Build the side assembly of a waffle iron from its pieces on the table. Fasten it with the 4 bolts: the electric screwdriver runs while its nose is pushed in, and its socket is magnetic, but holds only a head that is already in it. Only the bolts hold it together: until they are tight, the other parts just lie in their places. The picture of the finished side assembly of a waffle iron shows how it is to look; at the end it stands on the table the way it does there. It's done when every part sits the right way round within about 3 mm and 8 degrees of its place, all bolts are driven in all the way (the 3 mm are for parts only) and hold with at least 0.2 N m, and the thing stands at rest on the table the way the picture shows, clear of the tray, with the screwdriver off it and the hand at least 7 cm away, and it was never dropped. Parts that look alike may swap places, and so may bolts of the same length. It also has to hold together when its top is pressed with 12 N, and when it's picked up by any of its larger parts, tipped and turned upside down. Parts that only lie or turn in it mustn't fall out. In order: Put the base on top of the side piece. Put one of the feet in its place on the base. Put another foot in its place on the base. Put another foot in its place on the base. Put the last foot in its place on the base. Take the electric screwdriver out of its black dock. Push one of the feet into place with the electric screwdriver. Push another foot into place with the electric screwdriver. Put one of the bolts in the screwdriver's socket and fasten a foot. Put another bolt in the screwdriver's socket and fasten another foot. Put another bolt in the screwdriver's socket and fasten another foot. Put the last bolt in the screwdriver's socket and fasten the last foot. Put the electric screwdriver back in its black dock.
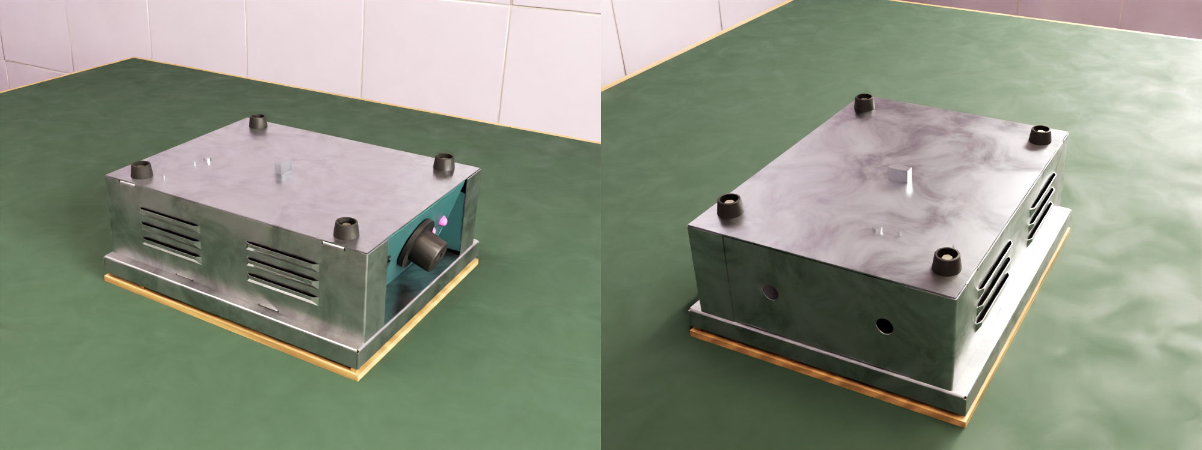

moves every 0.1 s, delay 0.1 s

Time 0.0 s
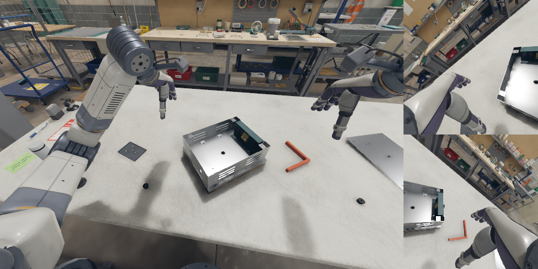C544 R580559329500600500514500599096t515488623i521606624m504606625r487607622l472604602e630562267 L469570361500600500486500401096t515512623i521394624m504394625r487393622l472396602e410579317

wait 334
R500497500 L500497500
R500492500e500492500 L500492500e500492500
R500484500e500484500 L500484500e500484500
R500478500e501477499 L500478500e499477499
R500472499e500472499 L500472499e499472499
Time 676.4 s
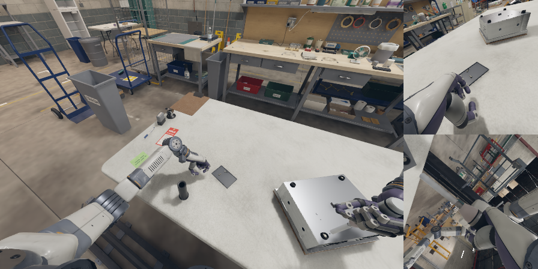C544 R587597286403506523477512403000t516541623i517549625m506541575r490539573l478538570e640563223 L497665352514593465407500462008t517470606i518436608m507456574r490459565l479461560e426620293

R463503501515496502500 L518492504507517499500t501497499i501503499r500500497l500500497
R454512502519495503500 L522492506509522499500m500500497l501500497
R449521502521494503500 L525493506510525499500t500498499i500502499m500500497r500500497l501500497
R448525502522494503500 L525494506511525499500t500498499i500502499m500500497r500500497
R449528502521494503500 L525497506511525499500t500498500m500500497l500500498
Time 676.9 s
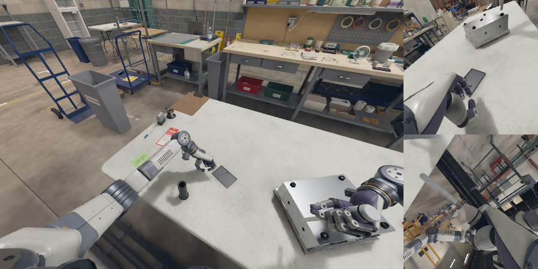C544 R567602286401495516483537409000t516541623i517549625m506541575r490539573l478538570e638574225 L506662354505597475400504494003t518466605i518440606m507456570r490460562l479461556e436614302

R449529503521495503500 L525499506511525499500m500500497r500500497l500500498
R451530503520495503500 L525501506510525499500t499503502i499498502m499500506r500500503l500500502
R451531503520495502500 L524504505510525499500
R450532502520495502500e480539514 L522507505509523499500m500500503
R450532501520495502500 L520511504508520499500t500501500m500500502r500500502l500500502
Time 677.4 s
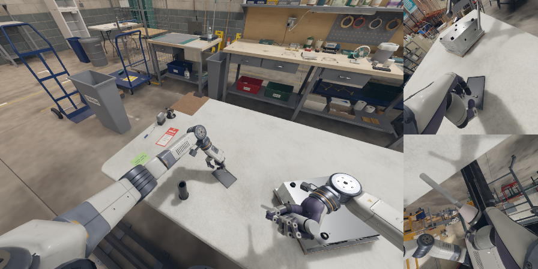C544 R543616287401484503487565425000t516541623i517549625m506541575r490539573l478538570e629595232 L518663358500600491407503537004t517467606i518439608m506457573r491460563l479461557e452606310

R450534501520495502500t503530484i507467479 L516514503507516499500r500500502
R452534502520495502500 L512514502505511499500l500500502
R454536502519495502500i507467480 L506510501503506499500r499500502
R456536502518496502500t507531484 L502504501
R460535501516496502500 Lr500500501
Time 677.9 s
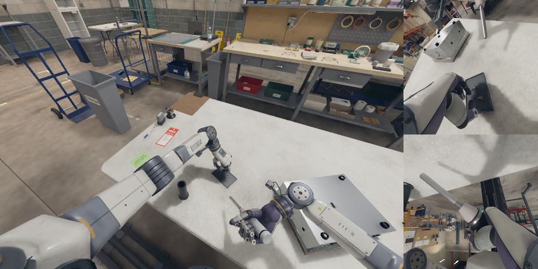C544 R520632287403479488488585449000t513542623i517549625m506541575r490539573l478538570e615612237 L524668360500600500417500555005t517467606i518438608m506457574r490460565l479461559e462601311

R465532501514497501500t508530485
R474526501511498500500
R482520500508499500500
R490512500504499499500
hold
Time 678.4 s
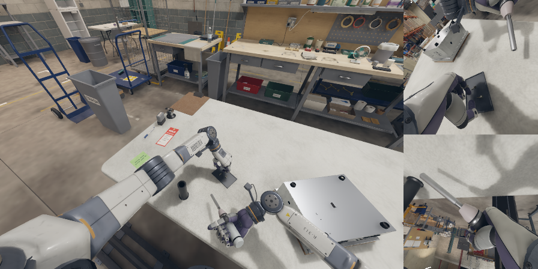C544 R506646287405478480486593466000t514542623i517549625m506541575r490539573l478538570e606620239 L524668360500600500416500555005t517467606i518438608m506457574r490460566l479461559e462601311

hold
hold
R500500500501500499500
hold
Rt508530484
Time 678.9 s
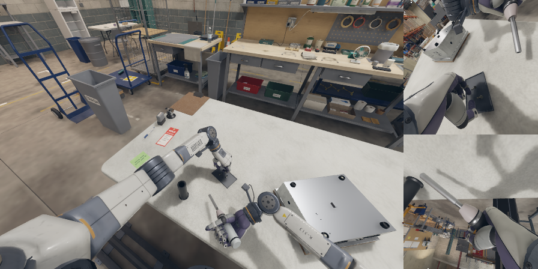C544 R506646287404479479487593467000t514542623i517549625m506541575r490539573l478538570e606620240 L524668360500600500416500555005t517467606i518438608m506457574r490460566l479461559e462601311

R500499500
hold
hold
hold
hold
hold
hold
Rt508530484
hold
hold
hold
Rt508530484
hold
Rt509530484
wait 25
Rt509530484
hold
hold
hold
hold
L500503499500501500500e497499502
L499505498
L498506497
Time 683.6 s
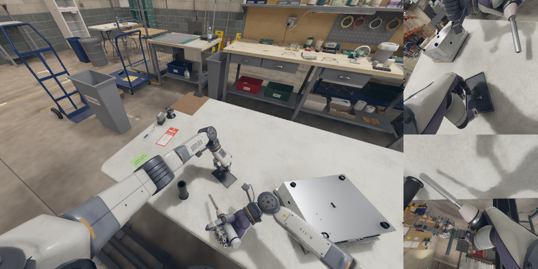C544 R506646287404479479487593467000t516541623i517549625m506541575r490539573l478538570e606620240 L524669359500600500417500556005t517467606i518438608m506457574r490460566l479461559e462600312

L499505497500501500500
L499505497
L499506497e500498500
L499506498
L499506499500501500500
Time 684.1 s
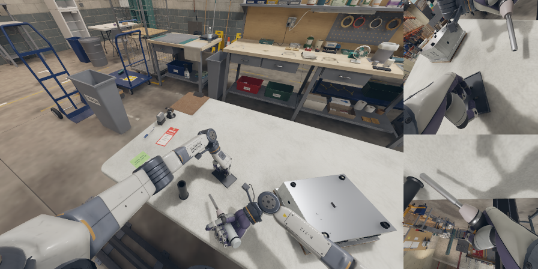C544 R506646287404479479487593467000t516541623i517549625m506541575r490539573l478538570e606620240 L523672358500600500417500556005t517467606i518438608m506457574r490460566l479461559e461601312

L499506498
L499506498
L499506499e499499502
L500504499
L500503500
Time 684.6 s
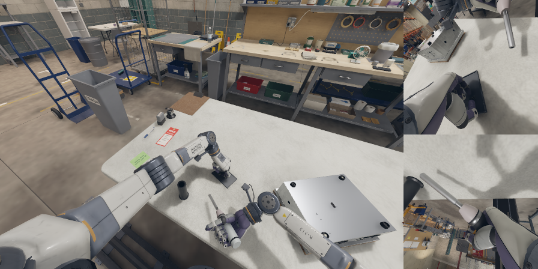C544 R506646287404479479487593467000t516541623i517549625m506541575r490539573l478538570e606620240 L523675358500600500418500557005t517467606i518438608m506457574r490460566l479461559e462600312

L500502500
L500502500e501496502
L500502500
L500503500
Ri507467480 L500504500
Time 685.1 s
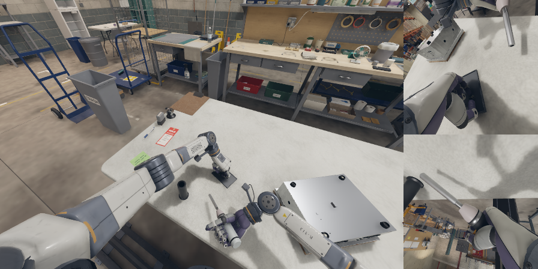C544 R506646287404479479487593467000t516541623i517549625m506541575r490539573l478538570e606620240 L524675358500600500418500557004t517467606i518439607m506457574r490460566l479461559e463599313

L500500500
L499499500i500500501
hold
hold
hold
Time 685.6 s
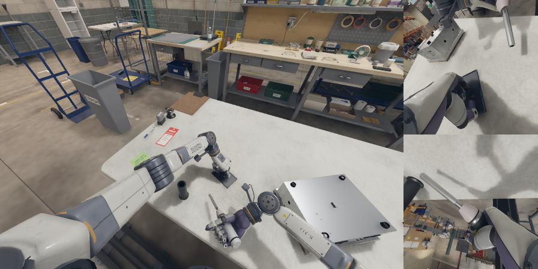C544 R506646287404479479487593467000t516541623i517549625m506541575r490539573l478538570e606620240 L523675357500600500418500557005t517467606i518439608m506457574r490460566l479461559e462599312

hold
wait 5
Lt500499500i500502499
L500501500t501497499i501504498m500499499r500500499l500500499
L500502500t501494497i501506497m500500497r500500497l500500497
Lt501494498i501505498m500500497l501500497
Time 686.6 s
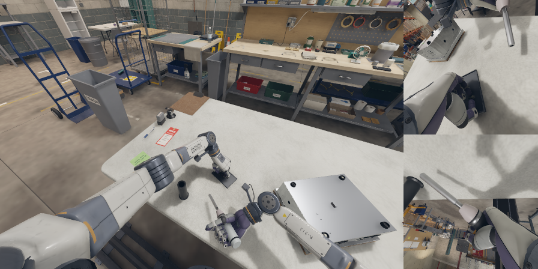C544 R506646287404479479487593467000t516541623i517549625m506541575r490539573l478538570e606620240 L523676357500600500418500557000t518465605i519442606m506456573r490460565l479461558e463599312

L500501500m500500497r500500497
Lt500497500i500502500m500500497r500500497l501499498
Li500502500m500500497l500500498
L500501500t500498499i500503499m500500497r500500497l500500498
Lt500497499i500503500m500500497r500500497l500500498
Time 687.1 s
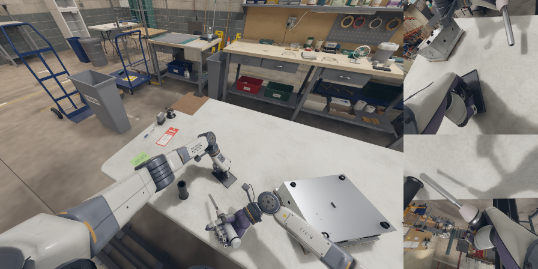C544 R506646287404479479487593467000t516541623i517549625m506541575r490539573l478538570e606620240 L523676358500600500418500557000t518461605i519445606m506457568r490460560l479461554e463599312

L500501500t500498499i500502500m500500497l500499498
Lt500497499i500503500m500500497r500499498l500499498
Lt500496499i501503499m500499498
Li501504499m500499498r499499498l500499499
Lt500495498m500499499r499499499l500499499
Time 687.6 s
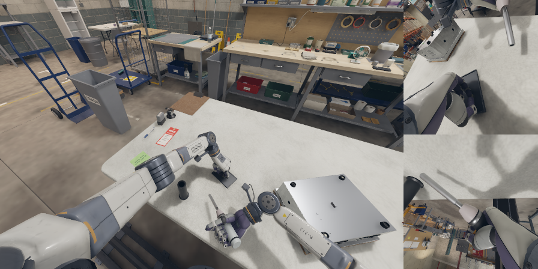C544 R506646287404479479487593467000t516541623i517549625m506541575r490539573l478538570e606620240 L524676358500600500418500557000t518460605i519446606m506456564r490459557l479459552e463599313

Lm500499499
L499501500i500504498r500498499
hold
hold
L500501500i501505498
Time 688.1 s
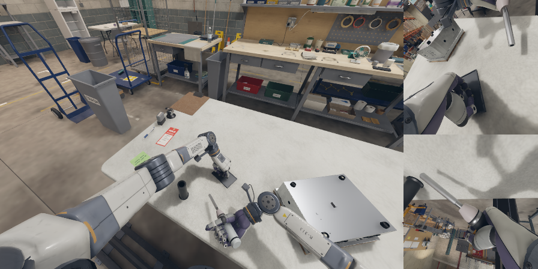C544 R506646287404479479487593467000t516541623i517549625m506541575r490539573l478538570e606620240 L523675358500600500418500557000t518460605i519446607m506455563r490457556l478459551e463599313

hold
hold
Lt500498500i500503499m500500501r500500501
Lm500501502l500500501
Lm500501503r500501502l500501502e508511490
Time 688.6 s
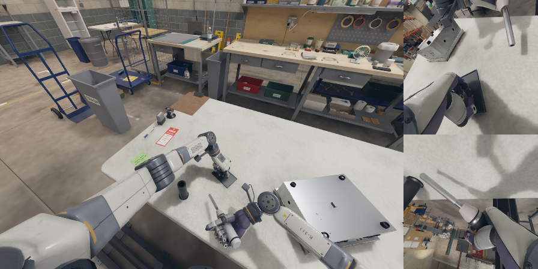C544 R506646287404479479487593467000t516541623i517549625m506541575r490539573l478538570e606620240 L524675358500600500418500557000t518460605i519446607m506455563r490457557l478459551e463599313

Lr500501502
Lt501497499i501503498m500500502l501501502
hold
Lr500500501
L499500500m500500501
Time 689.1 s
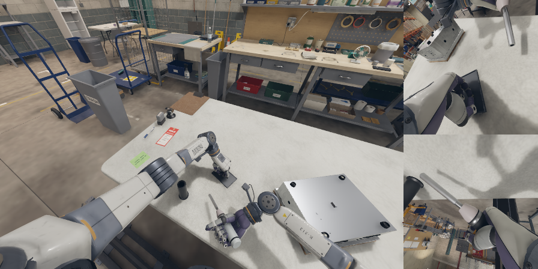C544 R506646287404479479487593467000t516541623i517549625m506541575r490539573l478538570e606620240 L523675358500600500418500557000t518460605i519446607m506456566r490458559l479460554e465602310

L499497500
L500494500r500500499
L500491500m500500499l500499499
L500492500m500500498e492499502
L500495499t500498499r500500499
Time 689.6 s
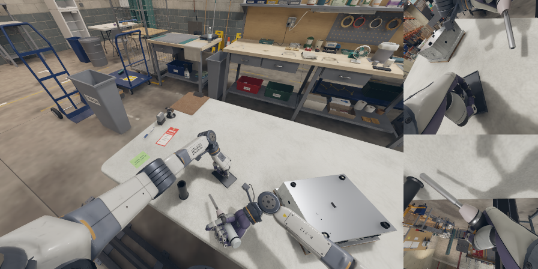C544 R506646287404479479487593467000t516541623i517549625m506541575r490539573l478538570e606620240 L523673358500600500418500557000t518460605i519446607m506456566r490458559l479459553e462603310

Lt500498500
L500499500500500500500
hold
Lm500500501
L500500500t500499499
hold
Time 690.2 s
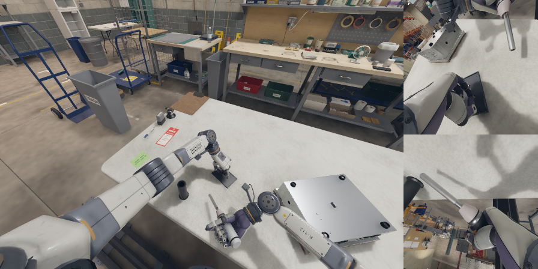C544 R506646287404479479487593467000t516541623i517549625m506541575r490539573l478538570e606620240 L523672357500600500418500557000t518460606i519446607m506456565r490458558l478459553e462602310

Rt507530484
hold
hold
L499499499500499500500
L495497497498494500500r500500501
L490495494495489501500
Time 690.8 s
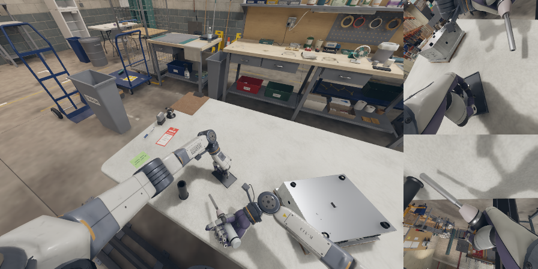C544 R506646287404479479487593467000t516541623i517549625m506541575r490539573l478538570e606620240 L523672357500600499417500555000t518460606i519446607m506456566r490458558l478459553e460604310

Rt508530484 L484495491492482501500
L481495490491477501500
L478498488490475501500
R499500501 L478499488490475501500
R498505505502500500500 L477502487489474501500
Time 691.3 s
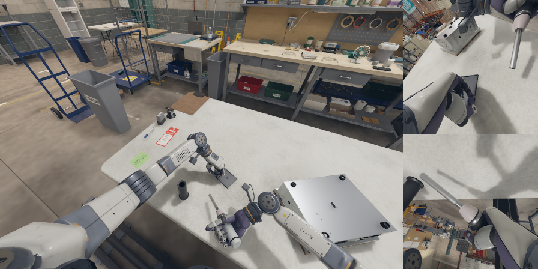C544 R506646287404479479487593467000t516541623i517549625m506541575r490539573l478538570e606620240 L514670352501599485402504521000t518460606i519446607m506456566r490458559l478459553e443614303

R496510510503500500500 L477503488489474501500
R494517515504500501500 L478506488489474501500
R492520519505500501500 L479507489490475501500
R492521519505500501500 L480509489491478501500
R493518517505500501500 L483509491492481501500
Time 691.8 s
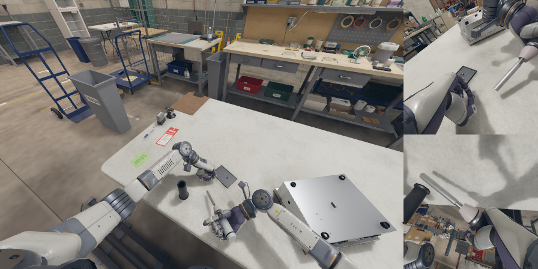C544 R503654294405478478484595473000t516541623i517549625m506541575r490539573l478538570e600624244 L504672345509595470402503479000t518460606i519446607m506456566r490458559l478459553e429622291

R495514512504500500500 L486509492493485501500e483505485
R496509509503500500500 L490507494495489501500
R498505504 L495504497498494500500
hold
hold
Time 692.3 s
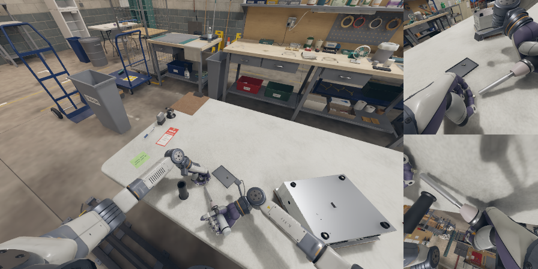C544 R501658298405477477483596476000t516541623i517549625m506541575r490539573l478538570e596625247 L500675343514593465407500463000t518460606i519446607m506456566r490458559l478459553e424624286

hold
Rt509530484
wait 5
L500501499t501498500i500503498
L500503499i500504498r500500499
L500505499t501497499m500500499
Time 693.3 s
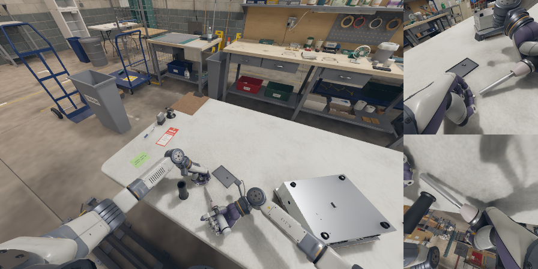C544 R501658298405478477483596476000t516541623i517549625m506541575r490539573l478538570e596625247 L500675343514593465407500463000t518460606i519446607m506456566r490458559l478459553e424624286

L500506500
L500506500t500497499l500500499
L499506500r499499499
R500500501
L499505500
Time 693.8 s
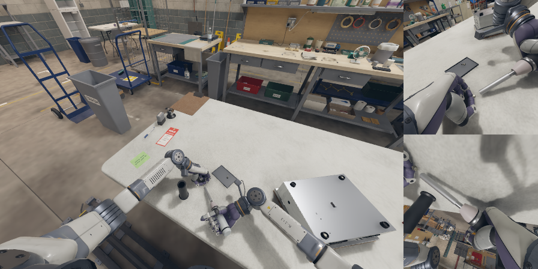C544 R501658298405478477483596476000t516541623i517549625m506541575r490539573l478538570e596625247 L500676343514593466407501463000t519460605i519447607m506456565r490457558l478459552e425624286

L499504500
hold
L499503500
hold
hold
Rt507530485
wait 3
Rt508531484
Lt499497500
hold
hold
Li501504497
hold
hold
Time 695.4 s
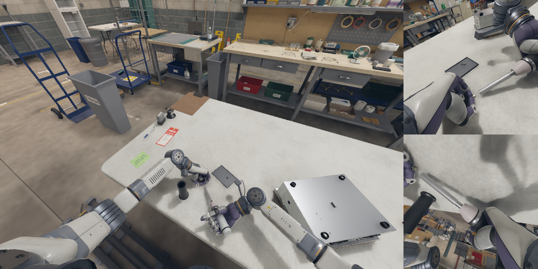C544 R501658298405478477483596476000t516541623i517549625m506541575r490539573l478538570e596625247 L500676343514593466407501463000t519460606i519447607m506456565r489457557l478459552e424624286

hold
hold
hold
hold
hold
hold
hold
hold
hold
Ri507468481 Lt499498500
hold
hold
hold
hold
hold
hold
hold
hold
hold
hold
Rt509531484
hold
hold
Rt508531484
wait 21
Lt498498500
hold
hold
hold
Rt507531484
hold
hold
Rt508531484
hold
hold
hold
hold
hold
hold
hold
hold
hold
hold
hold
hold
hold
hold
hold
hold
hold
hold
hold
R498502502
R495504505
R495505506
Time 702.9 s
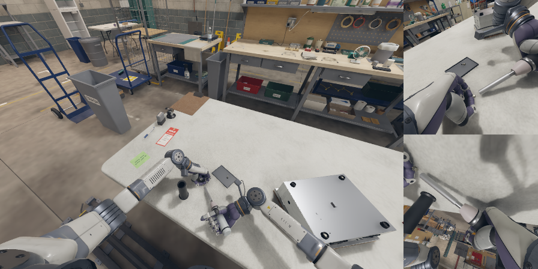C544 R501659298405478477483596476000t516541623i517549625m506541575r490539573l478538570e595626248 L500676343514593466407500463000t519460606i519447607m506456565r489457557l478459552e424624286

R496503507 L499502500
R498501506
R498501506
R499500505
R499500504
